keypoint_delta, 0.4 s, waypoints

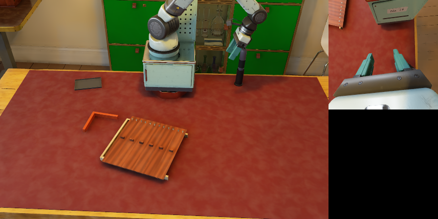R 319 866 1455, -42 91 -2, -4 0 100, 56. Camera 1129, 0 64 77, 100 1 0

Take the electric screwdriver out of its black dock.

R538484610603522505595522504
